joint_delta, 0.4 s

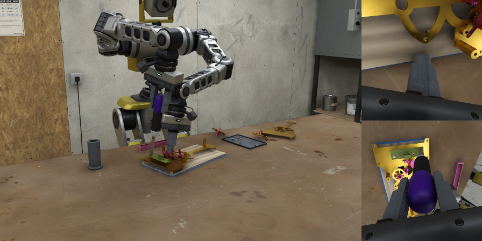R joints 105 20 -121 47 -60 96 84, 550 -233 202, -24 -7 -97, -86 -44 24, 33. L joints 71 -10 -93 58 -106 68 69, 456 -149 19, 7 -21 -98, -1 -98 21, 0. Torso joints 374. Base. Camera 1568 -701 450, -85 46 -25, 47 88 -1

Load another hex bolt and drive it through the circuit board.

R442401490302496575417467 L483492492471500490483500 T499 B500500500
